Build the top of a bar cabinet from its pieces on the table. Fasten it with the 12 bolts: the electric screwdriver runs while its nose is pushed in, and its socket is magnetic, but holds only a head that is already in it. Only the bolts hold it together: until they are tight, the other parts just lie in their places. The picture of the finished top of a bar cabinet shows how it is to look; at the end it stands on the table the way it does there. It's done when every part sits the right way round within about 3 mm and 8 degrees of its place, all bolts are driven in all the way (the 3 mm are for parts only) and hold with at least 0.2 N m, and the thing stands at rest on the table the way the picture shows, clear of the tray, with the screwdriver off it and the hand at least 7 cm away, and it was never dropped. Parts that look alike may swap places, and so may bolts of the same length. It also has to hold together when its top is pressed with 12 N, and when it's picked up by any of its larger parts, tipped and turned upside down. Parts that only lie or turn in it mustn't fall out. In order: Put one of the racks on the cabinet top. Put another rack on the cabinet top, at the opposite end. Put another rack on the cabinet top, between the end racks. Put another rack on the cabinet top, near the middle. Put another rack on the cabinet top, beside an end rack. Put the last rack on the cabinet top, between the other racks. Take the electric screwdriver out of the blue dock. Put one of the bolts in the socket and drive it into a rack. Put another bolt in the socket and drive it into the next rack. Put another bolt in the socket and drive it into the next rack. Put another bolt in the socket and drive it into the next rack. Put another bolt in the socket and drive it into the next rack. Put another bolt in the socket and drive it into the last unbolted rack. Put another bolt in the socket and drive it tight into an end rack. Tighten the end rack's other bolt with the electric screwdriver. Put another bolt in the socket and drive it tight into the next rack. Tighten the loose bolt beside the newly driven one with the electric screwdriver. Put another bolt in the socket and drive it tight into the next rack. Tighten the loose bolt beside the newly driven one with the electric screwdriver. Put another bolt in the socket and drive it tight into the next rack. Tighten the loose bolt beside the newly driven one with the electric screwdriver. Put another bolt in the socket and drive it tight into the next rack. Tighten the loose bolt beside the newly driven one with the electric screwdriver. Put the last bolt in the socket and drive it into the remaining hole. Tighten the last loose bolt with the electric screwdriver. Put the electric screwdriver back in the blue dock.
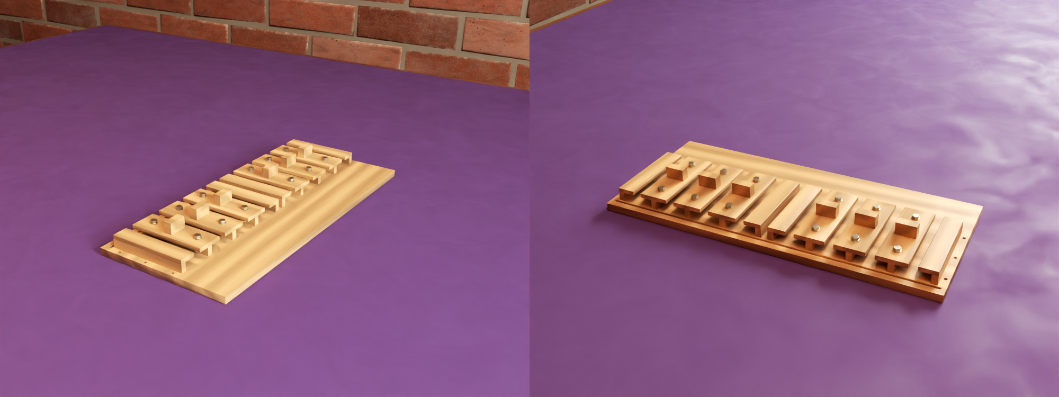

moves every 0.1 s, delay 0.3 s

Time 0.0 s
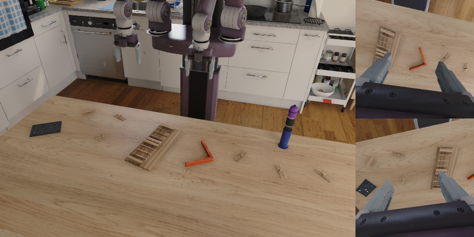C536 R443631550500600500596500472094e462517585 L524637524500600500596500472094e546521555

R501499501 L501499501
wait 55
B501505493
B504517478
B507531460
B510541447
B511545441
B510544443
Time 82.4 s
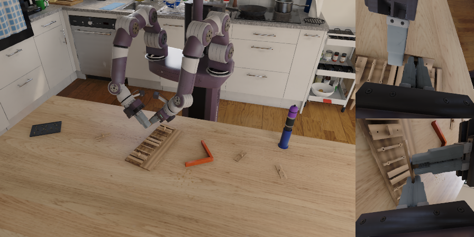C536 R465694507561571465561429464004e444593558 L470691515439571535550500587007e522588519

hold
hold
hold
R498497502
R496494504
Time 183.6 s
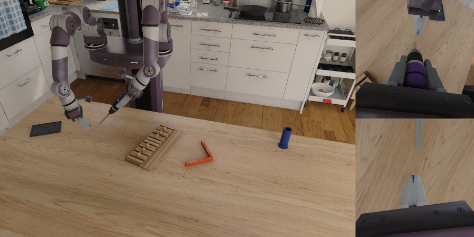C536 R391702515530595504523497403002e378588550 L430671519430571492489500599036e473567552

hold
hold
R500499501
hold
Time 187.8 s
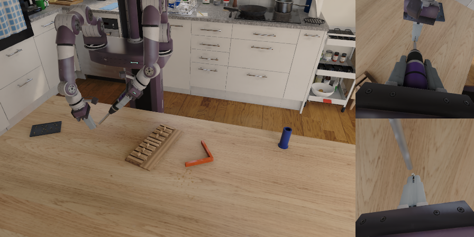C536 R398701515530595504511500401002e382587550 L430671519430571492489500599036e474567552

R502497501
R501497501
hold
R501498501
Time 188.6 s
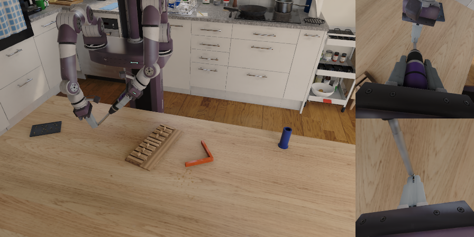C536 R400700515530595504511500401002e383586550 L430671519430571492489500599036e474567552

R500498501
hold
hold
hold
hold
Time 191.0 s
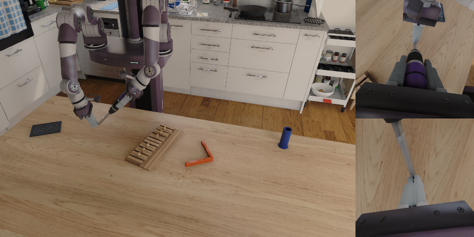C536 R400699515530595504511501401002e384585550 L430671519430571491488501599036e474567552

R499497503
hold
R499497500
L500499500496503500500
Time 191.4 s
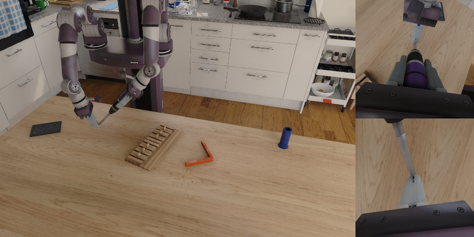C536 R400699516530595503511500401002e384585551 L431671519430571492489500599036e474567552

R501499500 L500499501490509499500
L499499501487513498500
L499499501486514498500
L499499501486514499500
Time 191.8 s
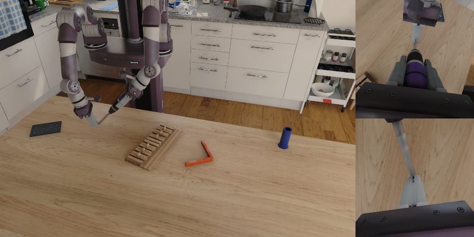C536 R400699516530595504511500401002e384585551 L431671519429570492493504600036e474567552

L500499501486513499500
L500499501486514499500
L499499501486514499500
L499499501486514498500
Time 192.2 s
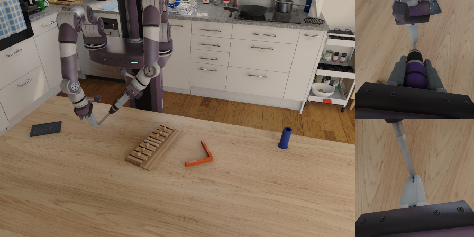C536 R400699516530595504511500401002e384585550 L431671519430571492513524596036e474568554

L500498501486514498500
L500498501486514499500
L500498501487514498500
L500498501490510499500
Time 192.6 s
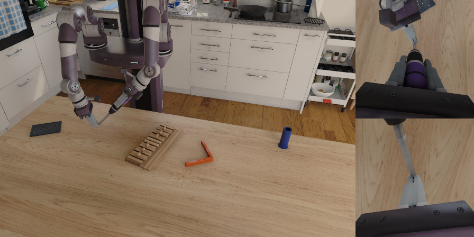C536 R400699516530595504511500401002e384585550 L430671519430571492533542585036e474568555

R500499501
L500498502499501500500
hold
L500498501
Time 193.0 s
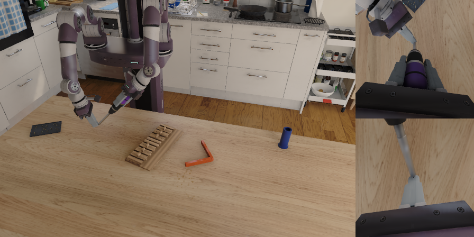C536 R400699516530595504511500401000e384585550 L430671519430571492546554570036e474569556

hold
hold
L500498501497503500500
L500498501492508500500
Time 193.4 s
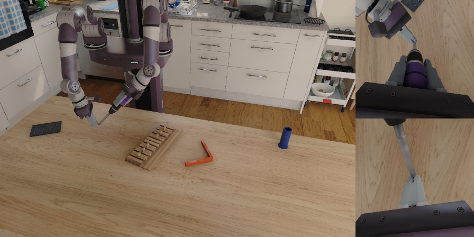C536 R401699516530595504511500401002e384585551 L430671519430571492547554570036e474569556

L500498501488511499500
L500498501487512499500
L500497501488513499500
L500498501488512499500
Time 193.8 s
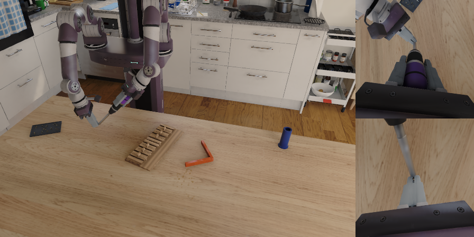C536 R401699516530595504511500401002e384585551 L430671519430571492552559562036e474569557

L500498501487512499500
L500498501488513499500
L500498501488512499500
L499498501487512499500
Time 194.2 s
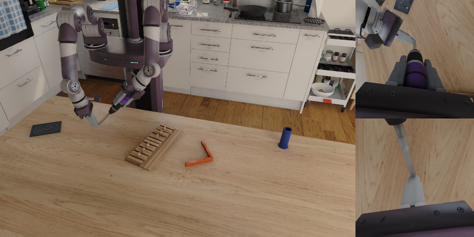C536 R401699516530595504511500401000e384585550 L430671519430571491563567540036e474570559

L499498501490509499500
hold
hold
hold
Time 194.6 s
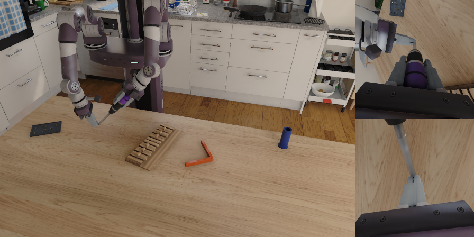C536 R401699516530595504511500401000e384585551 L430671519430571492569570515035e474571560

L500498501500500501500
hold
hold
R500500501500500499514
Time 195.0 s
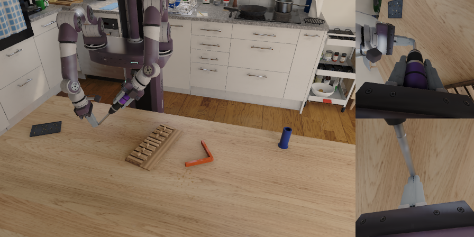C536 R400699516530595504511500401000e384585551 L430671519430571492570570513036e474571560

R500500501500500500511
hold
hold
hold
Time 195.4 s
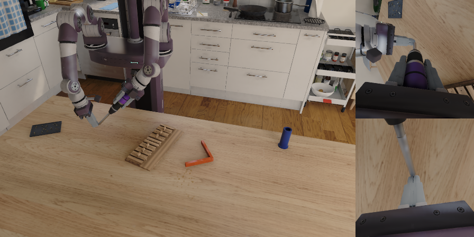C536 R401699516531595504511500401014e384585550 L430671519430571492570570513036e474571560

R497502501
R493506501
R491508500
R491507500
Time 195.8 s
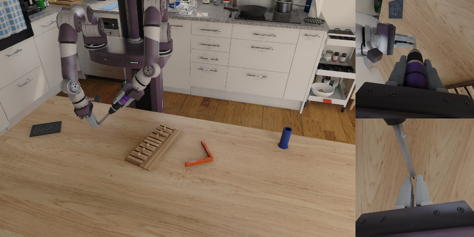C536 R400700516530595504511500401011e384586550 L430671519430571492570571513036e474571560

R495504500
R498501501
hold
hold
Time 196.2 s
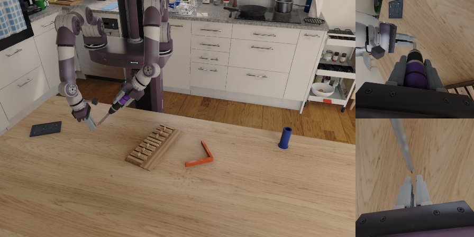C536 R397703516530595504511501401011e381588549 L430671519430571492570571513036e474571560

hold
hold
hold
hold
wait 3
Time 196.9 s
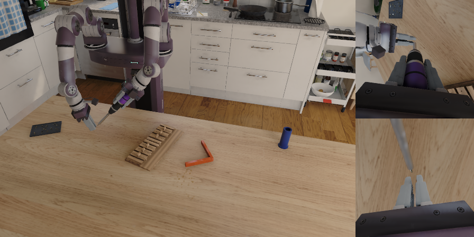C536 R397703516530595504511500401011e381589549 L430671519430571492570571513036e474571560

hold
hold
hold
hold
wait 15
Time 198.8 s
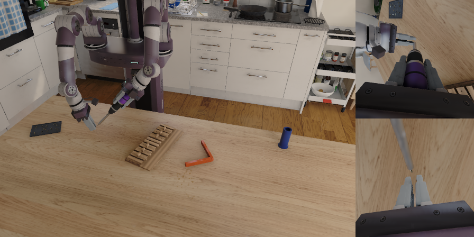C536 R397703516530595504511500401011e381589549 L430671519430571492570571513036e474571560

R500499501500500500503
R496499502498496500500 L501498500500499500500
R490500503495489500495 L503497499502498499500
R481500504491478501500 L505496497504496498500
R471499505487468502500 L506495495506494497500
R464499506485460503500 L508494492508491496500
R461499508484456504500 L509494490510489495500
